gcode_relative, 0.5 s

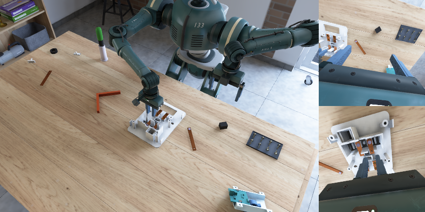R 475 33 88, 0 -1 -100, -1 -100 1, 21. L 329 311 266, 0 0 -100, 0 100 0, 110. Base. Camera 1104 519 1027, -55 -38 -75, -57 82 0

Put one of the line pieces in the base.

T1 G91 G1 X-0.2 Y-1.2 Z3.0 A0.0 B0.0 C-0.2 S21.4
